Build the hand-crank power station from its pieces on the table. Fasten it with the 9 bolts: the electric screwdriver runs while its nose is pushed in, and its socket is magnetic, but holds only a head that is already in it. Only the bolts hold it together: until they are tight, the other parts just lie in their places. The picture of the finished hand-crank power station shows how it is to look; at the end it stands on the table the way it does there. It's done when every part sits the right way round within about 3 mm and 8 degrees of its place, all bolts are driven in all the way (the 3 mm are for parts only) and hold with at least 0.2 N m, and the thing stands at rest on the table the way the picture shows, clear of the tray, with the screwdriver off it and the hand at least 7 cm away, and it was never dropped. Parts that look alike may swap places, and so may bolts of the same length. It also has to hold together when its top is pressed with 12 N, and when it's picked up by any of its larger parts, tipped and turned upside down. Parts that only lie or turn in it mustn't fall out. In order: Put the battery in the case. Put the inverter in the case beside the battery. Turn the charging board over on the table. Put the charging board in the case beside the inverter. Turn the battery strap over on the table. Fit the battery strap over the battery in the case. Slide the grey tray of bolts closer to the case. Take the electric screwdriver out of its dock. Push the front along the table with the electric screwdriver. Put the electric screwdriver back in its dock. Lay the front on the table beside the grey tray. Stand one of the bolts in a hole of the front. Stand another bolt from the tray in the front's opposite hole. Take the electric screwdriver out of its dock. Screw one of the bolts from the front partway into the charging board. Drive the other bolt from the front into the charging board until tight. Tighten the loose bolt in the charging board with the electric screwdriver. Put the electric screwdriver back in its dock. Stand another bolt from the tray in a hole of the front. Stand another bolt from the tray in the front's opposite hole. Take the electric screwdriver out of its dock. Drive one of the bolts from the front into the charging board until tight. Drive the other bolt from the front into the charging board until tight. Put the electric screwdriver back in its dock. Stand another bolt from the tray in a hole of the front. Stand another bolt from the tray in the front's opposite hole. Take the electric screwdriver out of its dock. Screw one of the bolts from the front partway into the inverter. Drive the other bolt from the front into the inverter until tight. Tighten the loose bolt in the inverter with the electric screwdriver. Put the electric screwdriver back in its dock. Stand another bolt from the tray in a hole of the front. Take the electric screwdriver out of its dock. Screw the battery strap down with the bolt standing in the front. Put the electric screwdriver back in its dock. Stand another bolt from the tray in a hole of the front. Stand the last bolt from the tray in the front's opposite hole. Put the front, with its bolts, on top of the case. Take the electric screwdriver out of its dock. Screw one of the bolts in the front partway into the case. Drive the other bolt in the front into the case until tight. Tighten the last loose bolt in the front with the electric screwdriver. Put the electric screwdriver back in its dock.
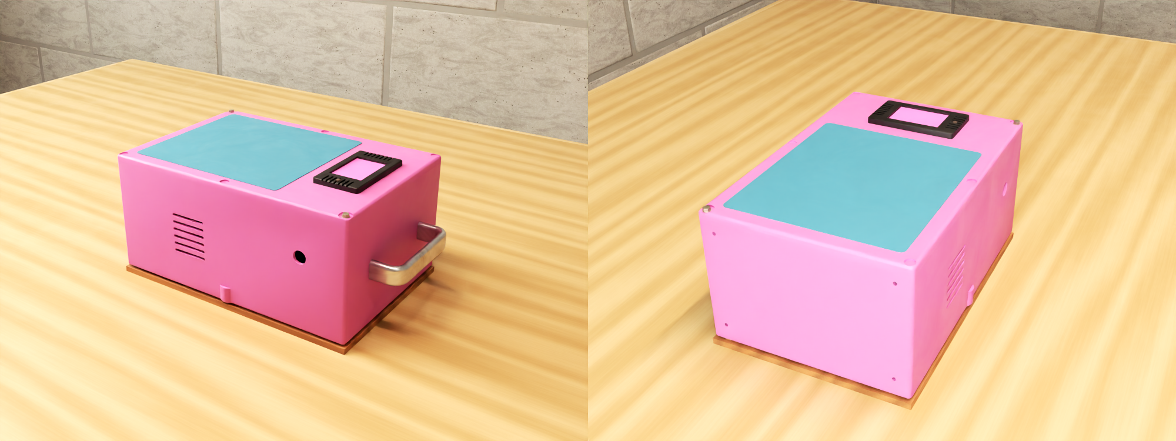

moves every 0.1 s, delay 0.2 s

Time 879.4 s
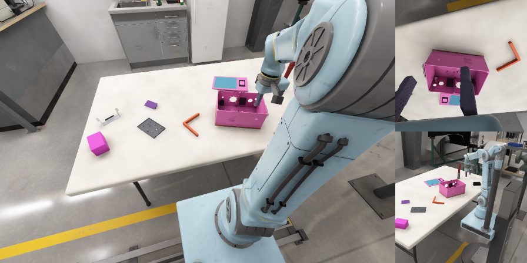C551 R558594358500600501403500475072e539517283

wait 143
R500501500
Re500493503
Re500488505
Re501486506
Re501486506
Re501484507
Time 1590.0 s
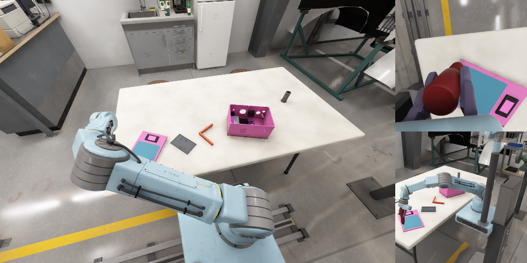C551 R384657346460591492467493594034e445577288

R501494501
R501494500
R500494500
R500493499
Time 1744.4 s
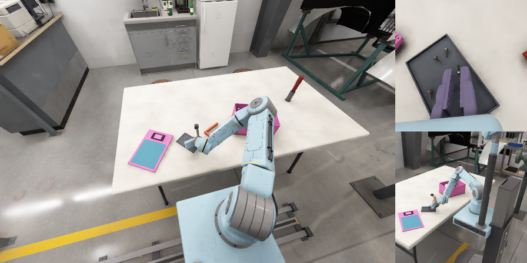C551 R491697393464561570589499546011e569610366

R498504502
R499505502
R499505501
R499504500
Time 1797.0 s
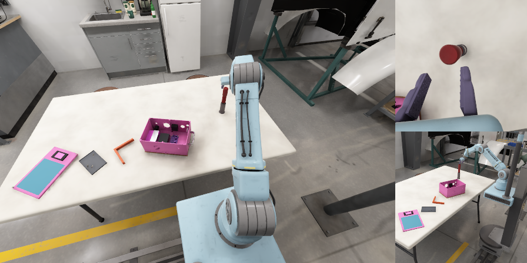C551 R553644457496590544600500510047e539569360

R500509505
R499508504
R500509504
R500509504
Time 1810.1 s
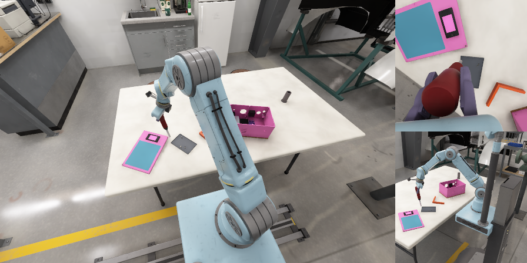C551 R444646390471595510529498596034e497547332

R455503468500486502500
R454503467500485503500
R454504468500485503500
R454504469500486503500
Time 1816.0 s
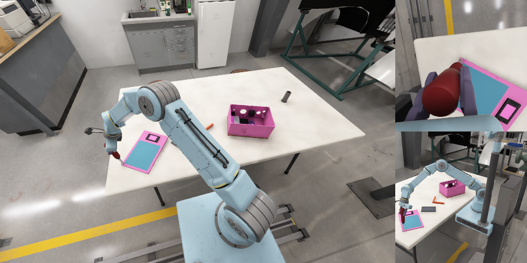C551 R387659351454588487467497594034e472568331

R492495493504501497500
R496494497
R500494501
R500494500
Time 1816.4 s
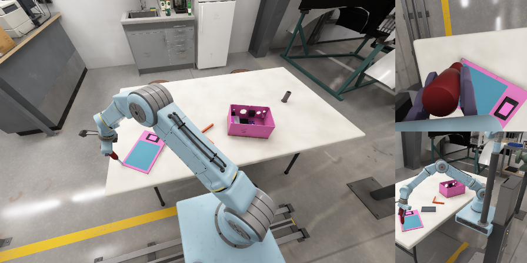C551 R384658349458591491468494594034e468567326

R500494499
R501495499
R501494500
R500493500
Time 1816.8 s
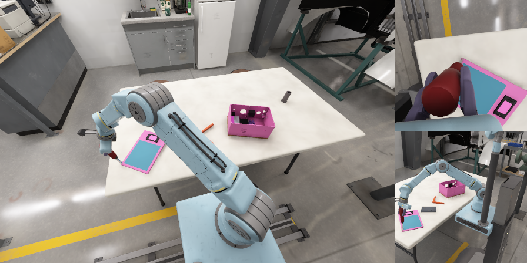C551 R384656348458590492468494594034e469566325

R500491500
R500490499e503497501
R503491500
R506493502
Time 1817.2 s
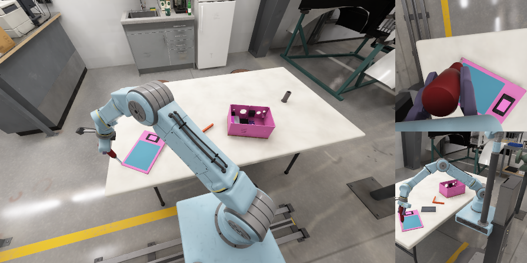C551 R384653348458590491468494594034e470564325

R505495502
hold
hold
hold
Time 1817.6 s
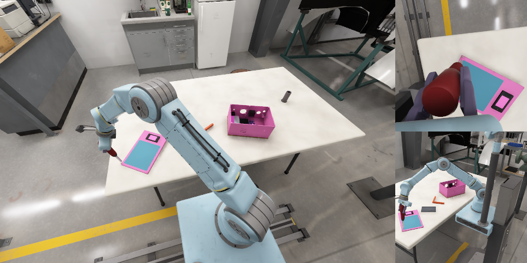C551 R386651349458590491468494594034e471562325

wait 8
R501498500
R501489500
R501477500
R501462500
R503452502
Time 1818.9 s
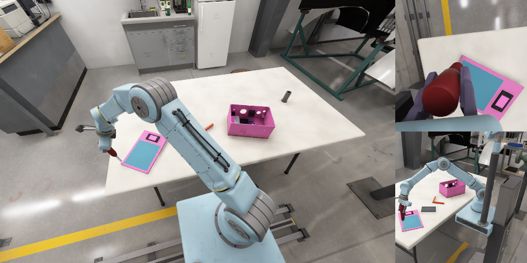C551 R386648349458590491468494594034e472560324

R511450505499503499500
R520452509499505498500
R531462514499508497500
R541472519499511496500
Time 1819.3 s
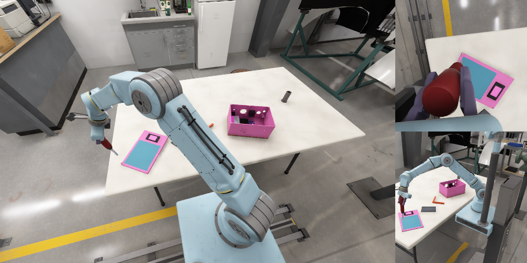C551 R389629350459591492470495595034e479550319

R547484522498513496500
R549493522498514496500
R551499522498515496500e526483500
R550500521499514496500
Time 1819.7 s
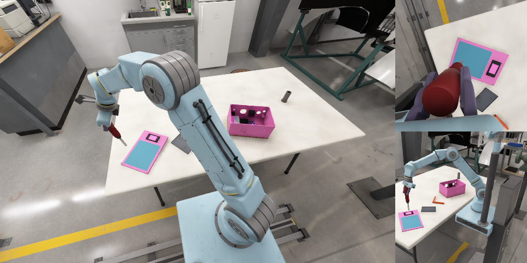C551 R410618360463593497489498599034e490540316

R550499523499514496500
R550499523499514497500
R551499523499514497500
R553499523499515497500
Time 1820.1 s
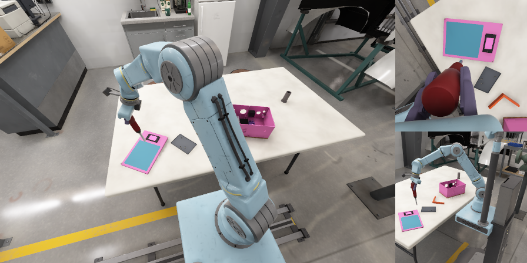C551 R429619368467595502508500600034e500535316

R551498523499515497500
R550497523499514497500
R549498523500514498500
R550501522500514498500
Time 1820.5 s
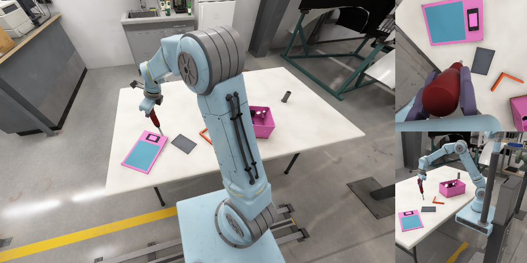C551 R451618378472596508529501596034e507531315

R550501522500515498500
R550499522500515498500
R550498521501515498500e517498504
R550498521501514499500
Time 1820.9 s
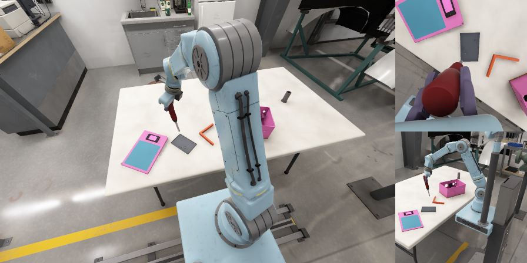C551 R475618389478597514551499586034e514530315

R550498521501514499500
R549498521501515499500
R549499522501515500500
R550500524502515500500
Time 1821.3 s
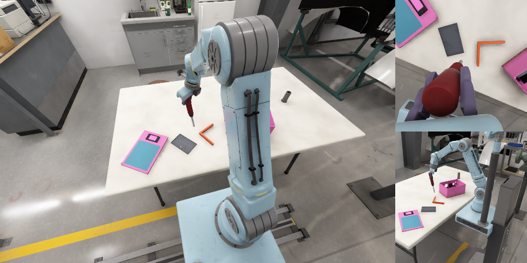C551 R494618396483597519566497575034e520529317

R549500523502514500500
R548499522502514500500
R551499522502514500500
R551500523502514500500
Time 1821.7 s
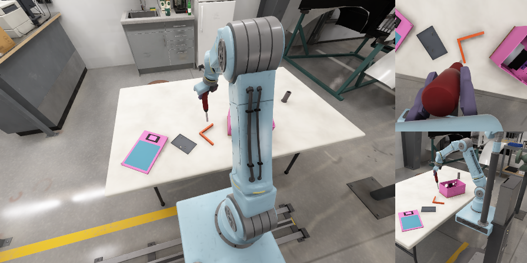C551 R515618406487596525581496558034e525531322

R551499523502514501500
R550499523503514501500
R550499523503514501500
R550499523503514501500
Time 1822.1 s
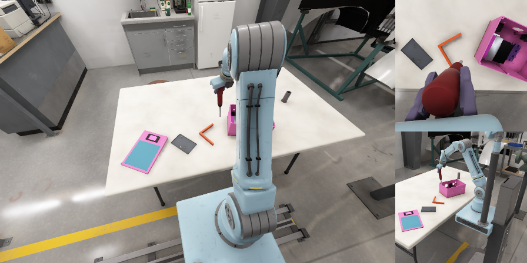C551 R538618416492595530592495539034e531535329

R551499523503514501500e521513518
R551499522504514502500
R551500522504514502500
R548503521504514502500
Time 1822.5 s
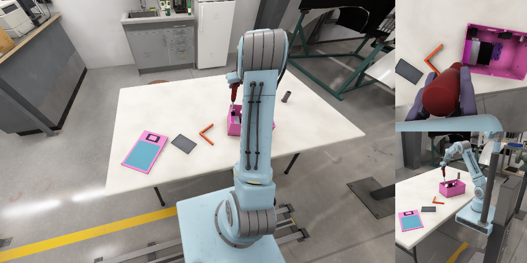C551 R560618426498593535598495519034e539541337

R542512518503512502500
R533521514503509502500
R518530508502505501500
R506537503
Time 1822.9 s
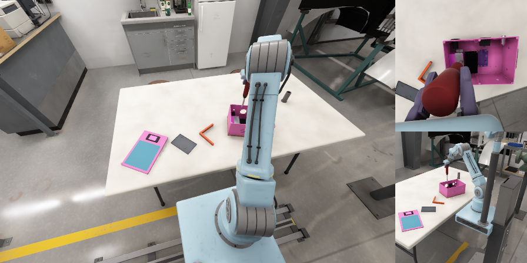C551 R579622435502592540600498500034e547550345

R500540500
R500540499
R500532498
R499525498
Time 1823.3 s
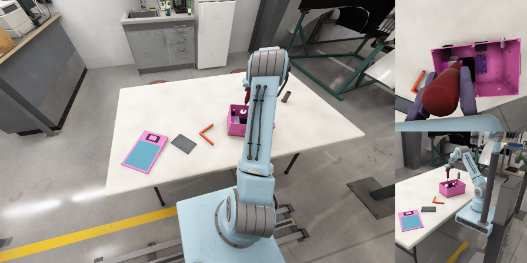C551 R583638436503591541600499496034e550556350

R499513499
R500504499
hold
R500499500
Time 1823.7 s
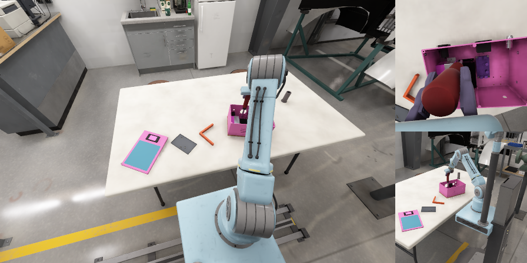C551 R583648436503591541600499497034e551559352

hold
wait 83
R500496500
R499486500
R499474500
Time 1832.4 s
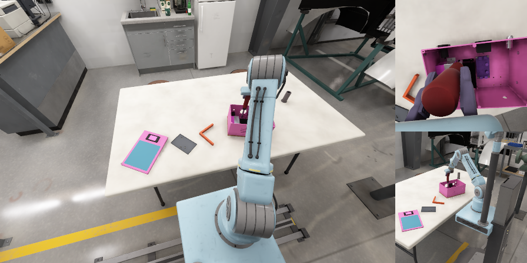C551 R583647436503591541600499497034e551559352

R499465500
R499461500e497485489
R498459499
R494463496499498499500
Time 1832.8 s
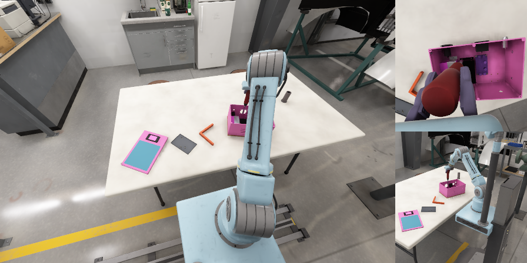C551 R582634436502591541600499497034e549554348

R476477490498493499500
R459493483497489498500
R451502478497487498500
R450506477496487498500
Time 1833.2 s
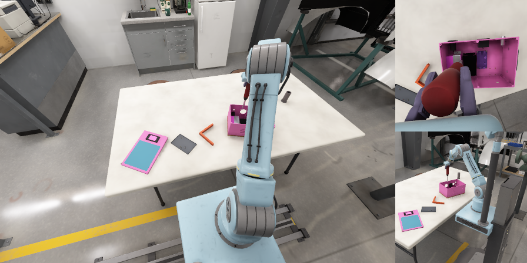C551 R573624432501592539600497506034e543547342

R452508477496486499500
R452508477496486499500
R452507476496486499500e486489485
R450506476497486499500
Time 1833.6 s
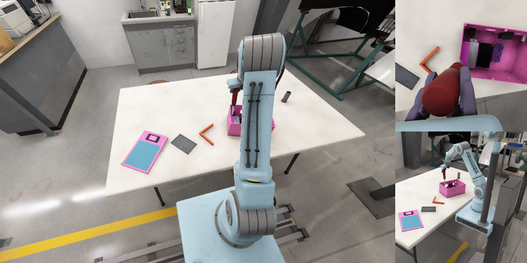C551 R552628422496594534596495527034e535540336

R449506477497486499500
R449505478497486499500
R450506478497486500500
R452506477497486500500
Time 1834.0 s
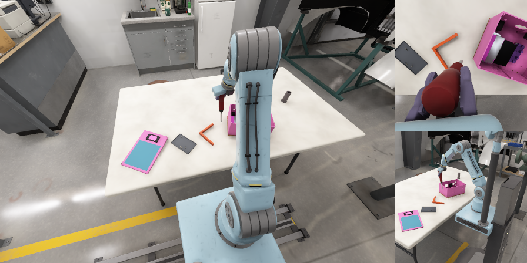C551 R530630412491595528588494547034e528536330

R452507478498486500500
R451507479498486500500e488497494
R451507477498485500500
R451506477498485500500
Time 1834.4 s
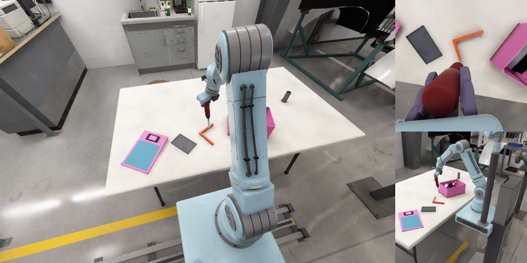C551 R509634403486596523576496564034e521535327

R450506477498486501500
R450507478498486501500
R451507478498486501500
R451506478499485502500
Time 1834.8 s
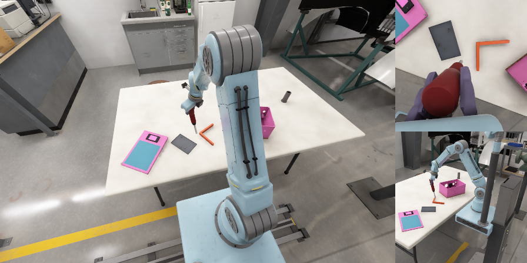C551 R487637393481597517561498579034e514535325

R451506478499485502500
R451507478499486502500e485506501
R450507478499486502500
R451507478500486502500
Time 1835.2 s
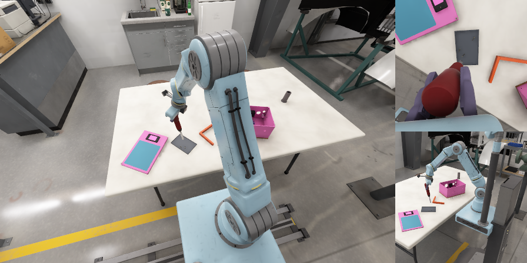C551 R465640384476596511542500591034e507537325

R450507477500485502500
R450508477500486502500
R450507478500486503500
R450506478500486503500e481514504
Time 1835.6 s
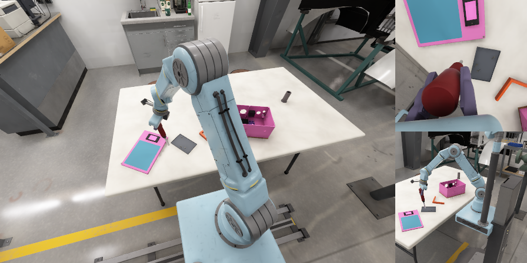C551 R443644374471596505522501598034e498541325

R451506479500486503500
R450506478501486504500
R450507477501486504500
R451507477501486504500
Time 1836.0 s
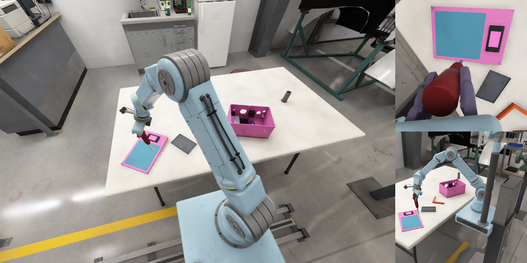C551 R419647364466594499498500600034e489548326

R451507478501486504500
R452506478501486504500
R455505479501487504500
R460506481501489504500
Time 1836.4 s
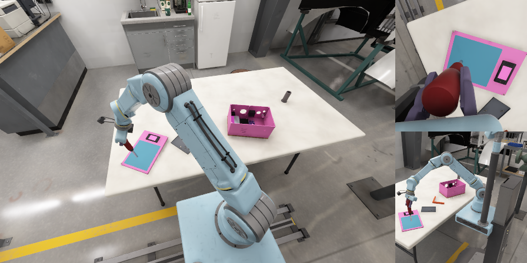C551 R400650355462592493479499598034e478556326

R473508487501493503500
R485510493501496502500
R494506498
R498501499500499500500
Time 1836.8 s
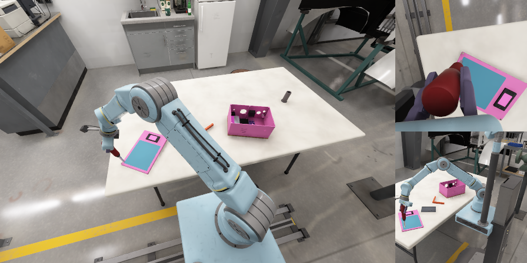C551 R387655349459591490468496595034e471564326

hold
R501499500
hold
hold
hold
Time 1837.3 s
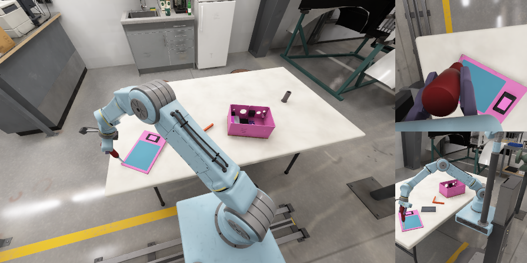C551 R387655349459591490467496594034e470564326

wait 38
R499497501
R496494503e500502502
R495496503
R497502502
R498503501
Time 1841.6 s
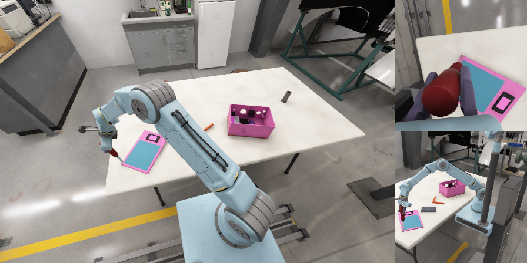C551 R386653350459591490467496594034e470565326

R500501501
hold
hold
R500499500
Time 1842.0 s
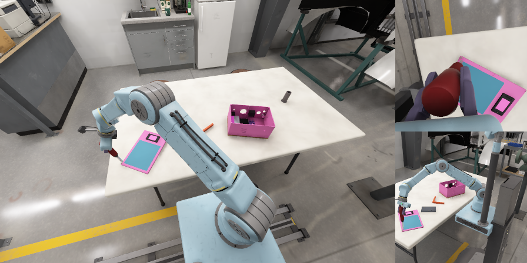C551 R385655351459591490467496594034e470566327

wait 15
R498500500
R496502499
R494503499
R494503499
R496503499
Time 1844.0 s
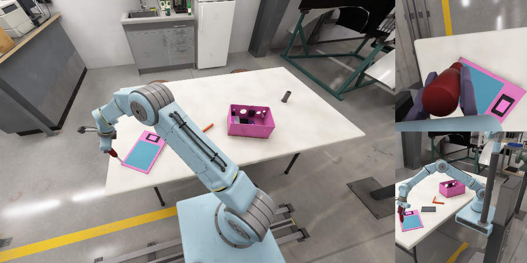C551 R383656350459591490467496594034e468567326

R498503499
R499502500
R499502500
R499501501
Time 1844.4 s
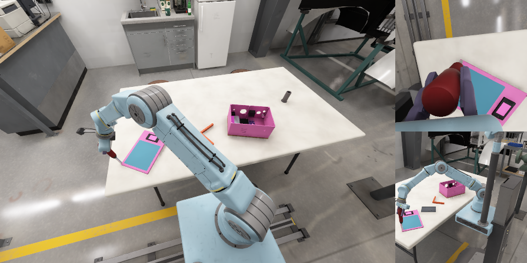C551 R382657350459591490467496594034e467569326

R499502502499500499500
R498503503498500498500
R497504504497500497500
R495505506496500497500
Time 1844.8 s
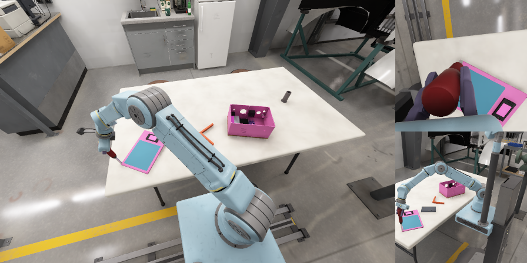C551 R381658351460591488467498594034e466571327

R494506507496500497500
R494507507496500497500
R494507507497500497500
R496506505498500498500
